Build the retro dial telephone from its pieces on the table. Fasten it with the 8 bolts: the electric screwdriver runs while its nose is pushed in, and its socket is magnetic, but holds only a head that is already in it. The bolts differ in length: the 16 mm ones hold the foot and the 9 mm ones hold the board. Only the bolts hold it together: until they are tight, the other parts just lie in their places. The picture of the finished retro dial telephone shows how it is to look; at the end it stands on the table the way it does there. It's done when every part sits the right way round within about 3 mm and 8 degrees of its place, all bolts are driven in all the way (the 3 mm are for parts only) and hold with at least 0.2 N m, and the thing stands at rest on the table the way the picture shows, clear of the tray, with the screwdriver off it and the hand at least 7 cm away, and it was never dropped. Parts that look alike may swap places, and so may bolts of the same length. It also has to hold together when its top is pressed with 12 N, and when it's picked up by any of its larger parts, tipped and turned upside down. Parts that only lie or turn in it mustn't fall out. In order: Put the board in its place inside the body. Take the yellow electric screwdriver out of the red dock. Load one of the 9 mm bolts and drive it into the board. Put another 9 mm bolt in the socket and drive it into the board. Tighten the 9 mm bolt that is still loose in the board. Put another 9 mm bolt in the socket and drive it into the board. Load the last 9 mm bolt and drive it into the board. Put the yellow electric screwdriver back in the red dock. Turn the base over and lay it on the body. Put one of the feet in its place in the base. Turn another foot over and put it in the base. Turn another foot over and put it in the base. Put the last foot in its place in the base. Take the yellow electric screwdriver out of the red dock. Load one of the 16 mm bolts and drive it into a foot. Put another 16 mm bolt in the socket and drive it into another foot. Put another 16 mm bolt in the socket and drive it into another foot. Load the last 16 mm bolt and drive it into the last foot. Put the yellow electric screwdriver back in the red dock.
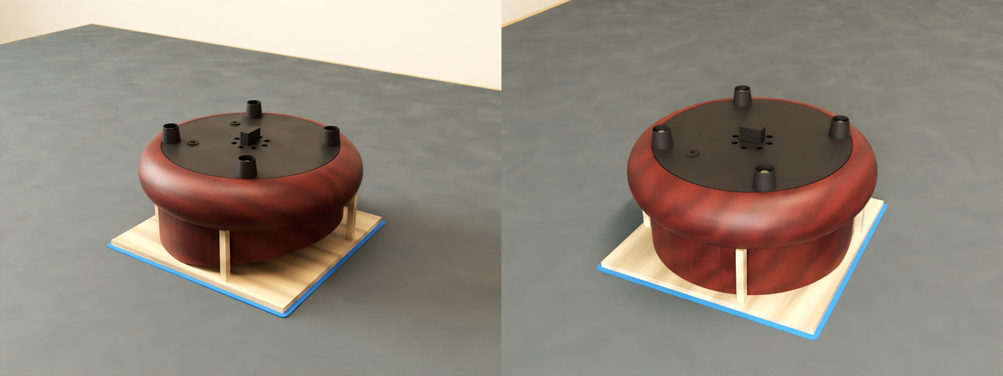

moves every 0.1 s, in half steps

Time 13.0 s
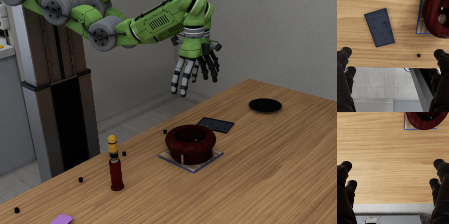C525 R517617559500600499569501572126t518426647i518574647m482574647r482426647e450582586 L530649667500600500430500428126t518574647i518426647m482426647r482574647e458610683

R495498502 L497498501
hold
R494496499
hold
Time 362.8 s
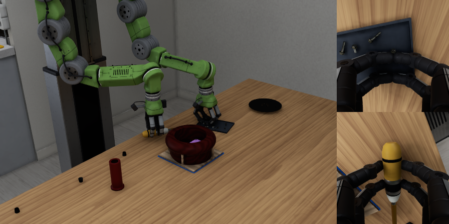C525 R480704647500600499472501596022t519480645i518519645m482519645r482481645e403636656 L537713681505600506424500565000t518507629i518494629m482494630r482506629e471635720

Lt500494497i500508496m500509495r500491495
Li500509495
Lt500493496i500510494m500510494r500490494
Li500511494m500511493r500489493
Li500512493m500512493r500488493
Lt500492496
hold
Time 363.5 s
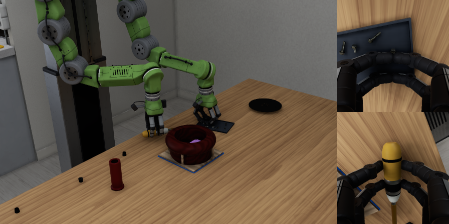C525 R479703647500600499472501596022t519480645i518519645m482519645r482481645e403636656 L537713681505600506424500565000t518507629i518493630m482494630r482506630e470635720

Lm500512492
hold
hold
hold
L497502501
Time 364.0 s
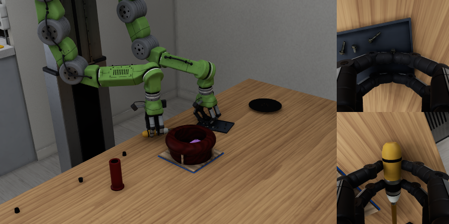C525 R479703647500600499472501596022t519480645i518519645m482519645r482481645e403636656 L537713681505600506424500565000t518506629i518493630m482494630r482506630e470635720

L497498501
R504498502 L500492500
R510496507 L500484500
R519496511 L501478498500502500500
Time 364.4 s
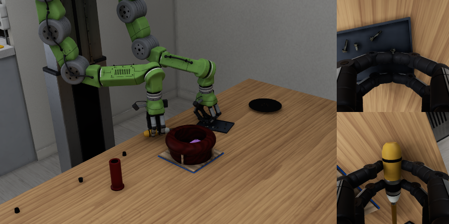C525 R481704648499600499472501596022t519480645i518519645m482519645r482481645e404636656 L537711681505600506424500565000t518506630i518493630m482494630r482506630e470635720

R527498514 L501474498500504500500i500513491
R535496520 L508478497499514502500
R540496522501500498500 L517484490498528504500
R545498522 L529490484498540505500
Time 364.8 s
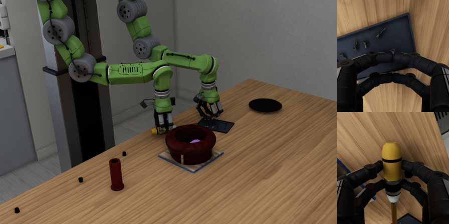C525 R490703652500600499472501596022t519480645i518519645m482519645r482481645e412634656 L540707680504600504435499576000t518506630i518493630m482494630r482506630e472635719

R544498524 L535494481497548507500
R546496525 L535496481498548505500
R544494524 L530496483496546505500
R539494522 L522498486497536503500
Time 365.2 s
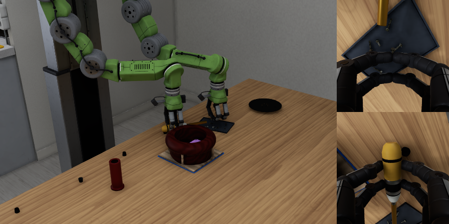C525 R500703657500600499472501596022t519480645i518519645m482519645r482481645e422630657 L548707675500600501466499594000t518506630i518493630m482494630r482506630e481632715

R533494519r501541475 L513496490497524501500
R523496512r501541475 L504496495498512499500
R514496508r501541475
R505496504r501541475
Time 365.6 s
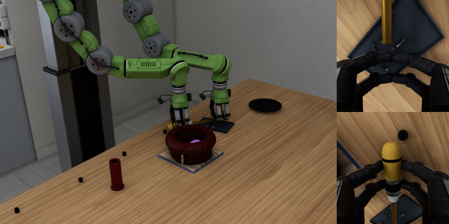C525 R506703660500600499472501596022t519480645i518519645m482519645r482481645e429628658 L549706674500600500473500596000t518506630i518493630m482494630r482506630e483632714

R500498500501500498500i501460476r501541475
R498498499i501460476r501541475
Ri501460476r501541475
Ri501460476r501541475
Ri501460476r501541475 Lt500494496
Ri501460476r501541475
Ri501460476r501541475
Ri501460476r501541475
Ri501460476r501541475
Ri501460476r501541475
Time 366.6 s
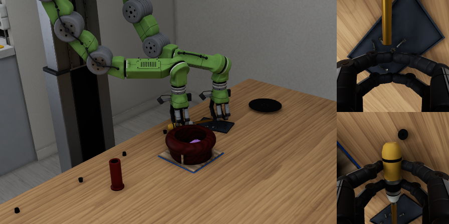C525 R506703660500600500472500596022t519480645i518519645m482519645r482481645e429628658 L549706674500600500473500596000t518506630i518493630m482494630r482506630e483632714

Ri501460476r501541475
Ri501460476r501541475
Ri501460476r501541475
Ri501460476r501541475
Ri501460476r501541475
Ri501460476m501459475r501541475
Ri501460476m501459475r501541475
Ri501460476m501460475r501541475
Ri501460476m501460475r501541475 Li500513490
Ri501460476m501460475r501541475
Ri501460476m501459475r501541475
Ri501460476m501459475r501541475
Ri501460476m501459475r501541475
Ri501460476m501460475r501541475
Ri501460476m501460475r501541475
Ri501460476m501459475r501541475
Ri501460476m501459475r501541475
Ri501460476m501459475r501541475
Ri501460476m501459475r501541475
Ri501460476m501459475r501541475
Ri501460476m501459475r501541475
Ri501460476m501459475r501541475
Ri501460476m501459475r501541475 Lt500495497i500514490
Ri501460476m501459475r501541475
Ri501460476m501459475r501541475
Ri501460476m501459475r501541475
Ri501460476m501459475r501541475
Ri501460476m501459475r501541475
Rt499526488i501460476m501459475r501541475
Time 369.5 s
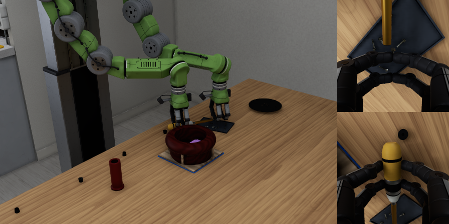C525 R506703660500600500472500596022t519480645i518519645m482519645r482481645e429628658 L549706674500600500473500596000t518506630i518494630m482494630r482506630e483632714

Ri501460476m501459475r501541475
Ri501460476m501459475r501541475
Ri501460476m501459475r501541475 Li500514489
Ri501460476m501459475r501541475
Ri501460476m501459475r501541475
Ri501460476m501459475r501541475
Ri501460476m501459475r501541475
Rr501541475
Rr501541475
Rr501541475
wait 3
Lt500495498
hold
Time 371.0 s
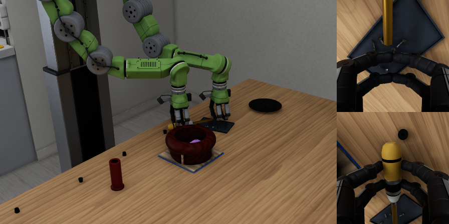C525 R506703660500600500472500596022t518480645i518518645m482519645r482481645e429628658 L549706674500600500473500596000t518506630i518494630m482494630r482506630e483632714

hold
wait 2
Rt501527488
hold
hold
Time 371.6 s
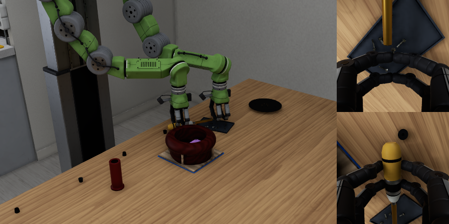C525 R506703660500600500472500596022t519480645i518518645m482519645r482481645e429628658 L549706674500600500473500596000t518506630i518494630m482494630r482506630e483632714

hold
hold
hold
Li500514488
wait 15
L498498499
L498498495
L497496492
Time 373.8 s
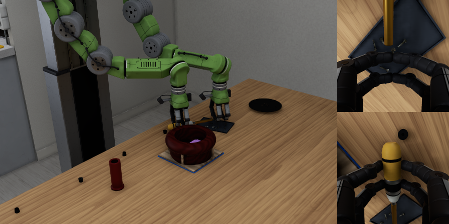C525 R506703660500600500472500596022t519480645i518518645m482519645r482481645e429628658 L549706674500600500473500596000t518506630i518494630m482494630r482506630e483632713

L497494492
L497494492
L494496495
hold
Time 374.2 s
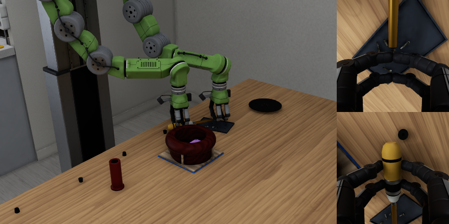C525 R506703660500600500472500596022t519480645i518518645m482519645r482481645e429628658 L548706672500600500473500596000t518506630i518494630m482494630r482506630e483631713

L494498499
L492498499i500515487
L490498498
L490498498
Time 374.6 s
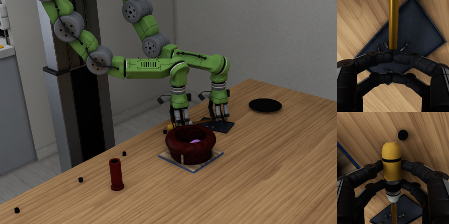C525 R505703660500600500472500596022t519480646i518518645m482519645r482481645e429628658 L547706672500600500473500596000t518506630i518494630m482494630r482506630e482632713

Rt499527487 L490500498
L488500497t500495498
L487500499
L488500497
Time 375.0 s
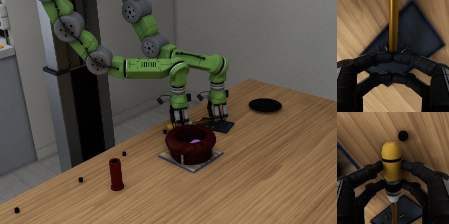C525 R505703660500600500472500596022t518480645i518518645m482519645r482481645e429628658 L546706672500600500473500596000t518506630i518494630m482494630r482506630e481632713

L488498497t500495498
L488498497
Rt500527487
hold
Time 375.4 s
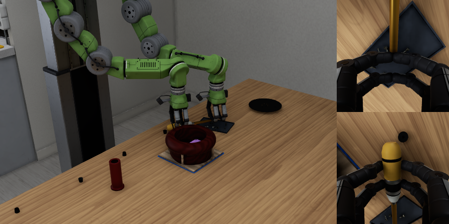C525 R505704660500600499473500596022t518480645i518518645m482519645r482481645e428628658 L545706671501600500473500596000t518506630i518494630m482494630r482506630e481632713

hold
Lt500496498i500514488m500511493r500489493
Lt500498499i500507495m500505497r500495497
L497500501t500501500i500499500m500500501r500500501
R502494501 Lm500499500r500501500
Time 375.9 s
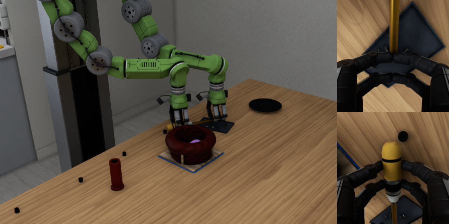C525 R505704660500600500472500596022t518480645i518518645m482519645r482481645e429628658 L546706671500600500473500596000t518507630i518494631m482494630r482506630e481632713

R500494500 Lt500502500i500498500m500498500r500502500
R494496499 Lt500503500i500497500m500498499r500502499
R490496498 Lt500502500
R485496495 Li500498500
